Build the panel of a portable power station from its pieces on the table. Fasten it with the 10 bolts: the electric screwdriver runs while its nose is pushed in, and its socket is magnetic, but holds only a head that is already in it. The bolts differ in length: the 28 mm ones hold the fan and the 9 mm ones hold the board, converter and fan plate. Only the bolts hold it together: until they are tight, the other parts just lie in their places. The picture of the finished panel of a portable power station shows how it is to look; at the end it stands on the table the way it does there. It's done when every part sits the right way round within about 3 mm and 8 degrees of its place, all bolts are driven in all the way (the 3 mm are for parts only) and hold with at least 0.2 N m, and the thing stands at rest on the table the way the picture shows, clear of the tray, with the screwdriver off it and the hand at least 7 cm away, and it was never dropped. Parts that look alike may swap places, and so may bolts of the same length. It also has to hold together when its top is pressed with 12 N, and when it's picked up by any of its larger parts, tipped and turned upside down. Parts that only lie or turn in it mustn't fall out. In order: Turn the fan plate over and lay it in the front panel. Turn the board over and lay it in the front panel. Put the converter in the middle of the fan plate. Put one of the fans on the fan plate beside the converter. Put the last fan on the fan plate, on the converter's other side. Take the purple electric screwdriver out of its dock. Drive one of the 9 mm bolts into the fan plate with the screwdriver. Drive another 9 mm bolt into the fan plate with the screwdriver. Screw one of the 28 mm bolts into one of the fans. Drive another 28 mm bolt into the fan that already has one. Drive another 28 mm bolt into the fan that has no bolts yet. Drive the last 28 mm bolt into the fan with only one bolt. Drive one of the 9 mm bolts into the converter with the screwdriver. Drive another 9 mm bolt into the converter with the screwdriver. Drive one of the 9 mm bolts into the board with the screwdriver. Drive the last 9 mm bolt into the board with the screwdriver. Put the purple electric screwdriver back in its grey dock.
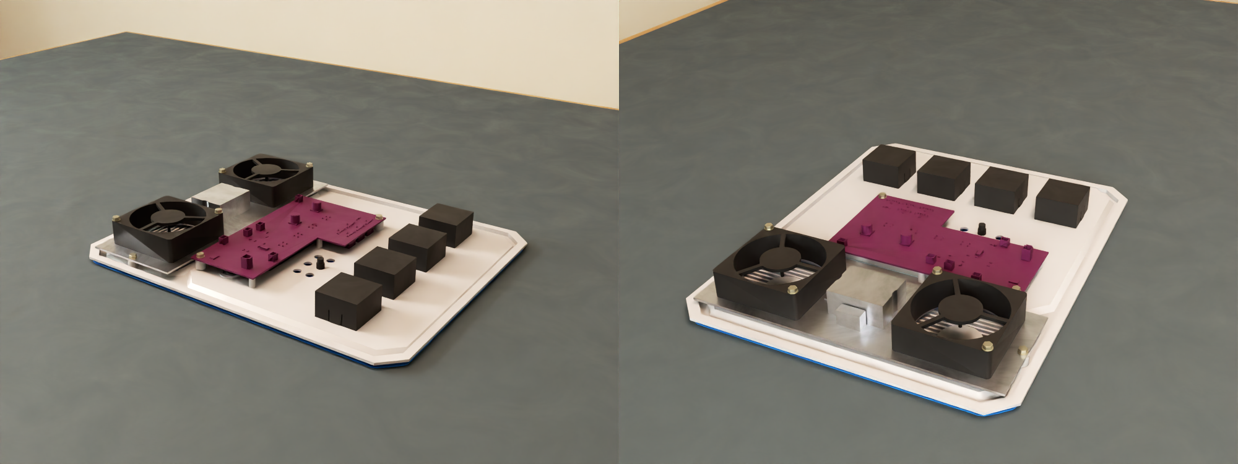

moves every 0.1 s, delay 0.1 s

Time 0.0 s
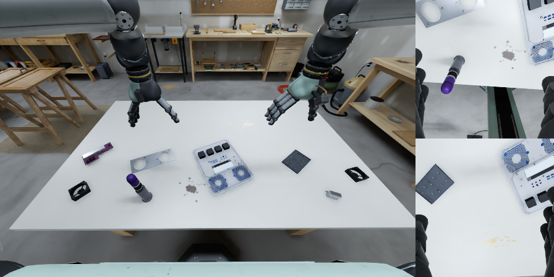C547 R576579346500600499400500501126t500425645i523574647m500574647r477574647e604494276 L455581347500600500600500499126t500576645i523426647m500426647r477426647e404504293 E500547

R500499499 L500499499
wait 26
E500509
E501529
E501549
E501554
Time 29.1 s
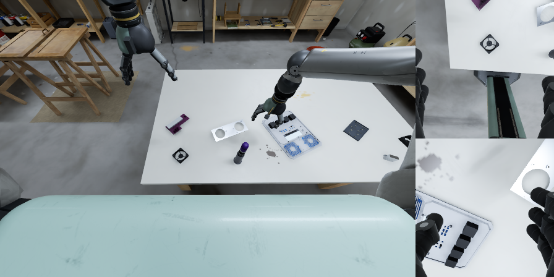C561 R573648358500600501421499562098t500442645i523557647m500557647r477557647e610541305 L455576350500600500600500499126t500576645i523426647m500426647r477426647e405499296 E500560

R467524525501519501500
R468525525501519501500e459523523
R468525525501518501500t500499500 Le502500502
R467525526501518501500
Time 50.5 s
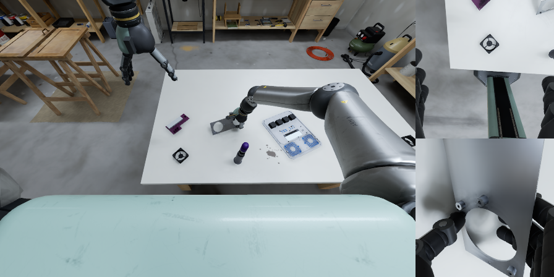C561 R548686385489595528465470588035t500470644i523528647m500522646r477520646e589572313 L455576350500600500600500499126t500576645i523426647m500426647r477426647e405499296 E500560

R496497509509500504500t500502500
R496497508507500503500
R497498505505500502500
R498499503503500502500
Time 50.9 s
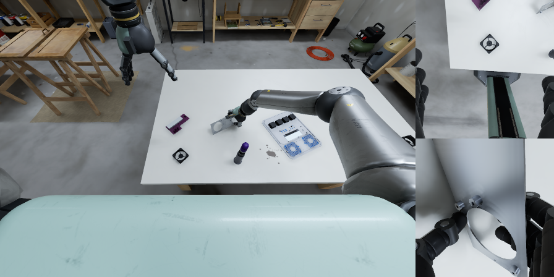C561 R546685389485591538466459585032t500471644i523527647m500521646r477519646e592573312 L455576350500600500600500499126t500576645i523426647m500426647r477426647e405499296 E500560

R499497500501500501500t500499501i500501500m500502500r500502501
R500495498499500500500i500499500m500499500r500500501
R500491497496500498500i500495500m500497500
R501487496492500497500t500499500m500496500
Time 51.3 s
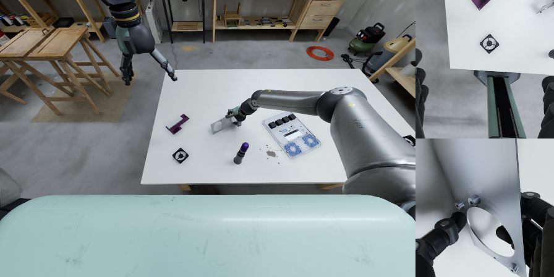C561 R546683389485592536466461586033t500470645i523526647m500521646r477519647e591572312 L455576350500600500600500499126t500576645i523426647m500426647r477426647e405499296 E500560

R501484496489500495500i500495500r500499500
R501484495486500494500i500495500
R501485494485500494500t500502500i500499500r500499500
R502488492485500494500t500506499i500499499m500498499r500497499
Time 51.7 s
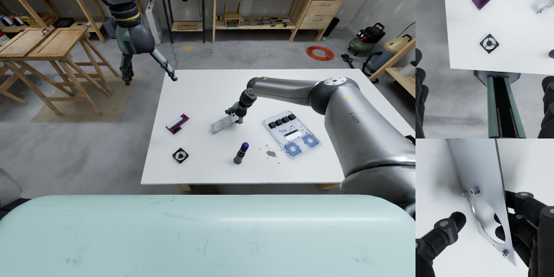C561 R547677387492598518464481591030t500470645i523520647m500518646r477518647e582567316 L455576350500600500600500499126t500576645i523426647m500426647r477426647e405499296 E500560

R503490490487500494500t500510498i500498499m500496499r500495499
R504492489489500495500t500510498i500496499m500495499r500495499
R504496490493500496500t500508498i500496499r500496499
R504499491496501498500i500496499r500498499
